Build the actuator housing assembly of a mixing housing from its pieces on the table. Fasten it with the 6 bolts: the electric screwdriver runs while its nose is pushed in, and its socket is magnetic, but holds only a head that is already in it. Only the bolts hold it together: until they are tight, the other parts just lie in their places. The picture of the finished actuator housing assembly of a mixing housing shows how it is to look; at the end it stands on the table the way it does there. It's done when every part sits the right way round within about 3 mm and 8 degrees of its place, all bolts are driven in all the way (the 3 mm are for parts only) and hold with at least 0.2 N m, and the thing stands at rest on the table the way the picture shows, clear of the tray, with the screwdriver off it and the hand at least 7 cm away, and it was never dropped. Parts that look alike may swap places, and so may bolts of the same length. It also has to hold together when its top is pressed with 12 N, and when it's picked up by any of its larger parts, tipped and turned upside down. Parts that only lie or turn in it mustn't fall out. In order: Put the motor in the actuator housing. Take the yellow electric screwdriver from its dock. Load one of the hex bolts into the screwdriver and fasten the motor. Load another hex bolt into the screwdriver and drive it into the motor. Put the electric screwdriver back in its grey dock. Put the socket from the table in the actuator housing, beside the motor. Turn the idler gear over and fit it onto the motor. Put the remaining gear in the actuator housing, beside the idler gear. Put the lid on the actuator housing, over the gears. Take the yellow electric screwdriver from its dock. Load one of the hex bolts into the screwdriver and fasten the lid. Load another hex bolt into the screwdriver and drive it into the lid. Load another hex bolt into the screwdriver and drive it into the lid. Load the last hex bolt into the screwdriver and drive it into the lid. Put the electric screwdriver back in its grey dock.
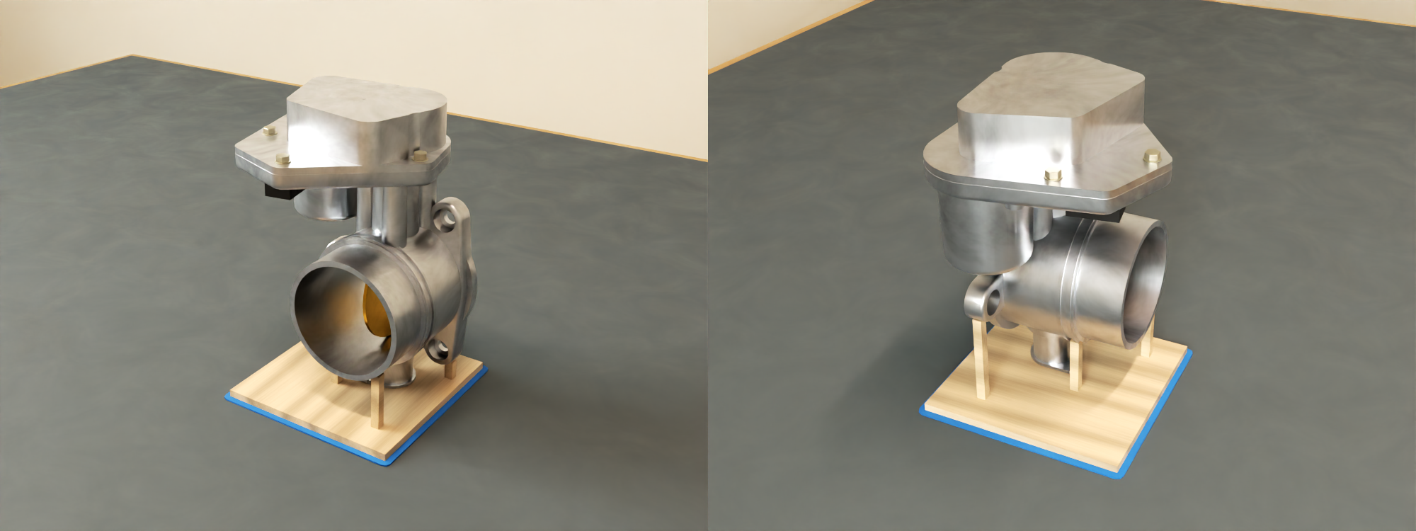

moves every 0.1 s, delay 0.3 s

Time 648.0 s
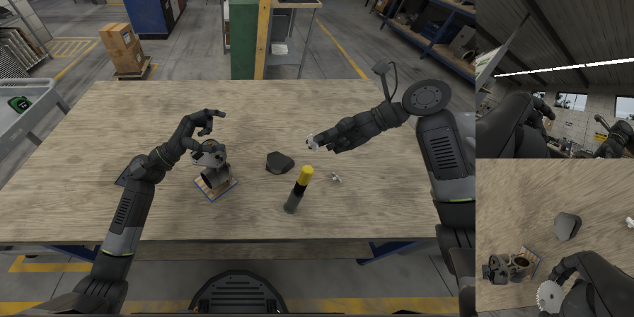C551 R544584340406525477511587549044t515516624i524574625m507575625r490543556l478542551e606594276 L487577341600501500499572431043t516493624i515414625m506456574r490460566l479461560e422623256 E500550

R446490499488512510500 L500499499
R449492498491509507500
R452495498495505505500
R457498498
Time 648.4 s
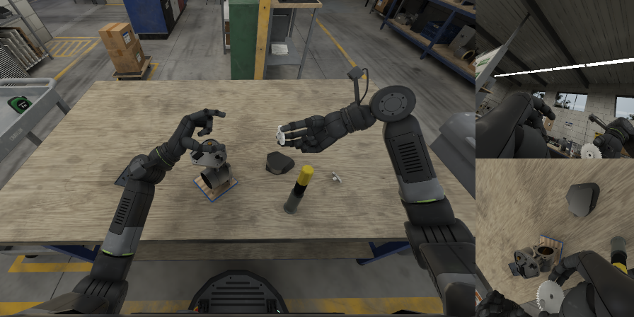C551 R522580341400507493504595530044t515516624i524574625m507575625r490543556l478542551e596600281 L487577341600501500499572431043t516493624i515414625m506456574r490460566l479461560e422623256 E500550

R468500499
R479500500500501500500
R490500500
hold
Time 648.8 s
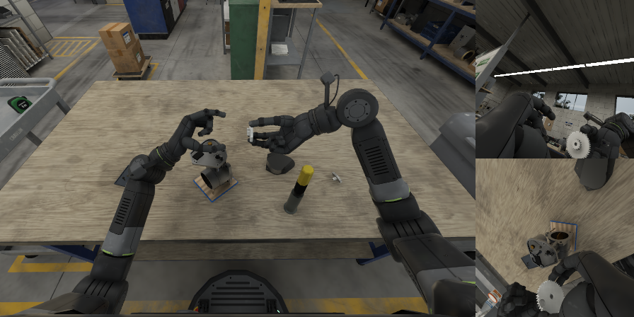C551 R504578340400501499500597523044t515516624i524574625m507575625r490543556l478542551e587602286 L487577341600500500500572431043t516493624i515414625m506456574r490460566l479461560e422623256 E500550

R500499499
hold
Rm499493499
hold
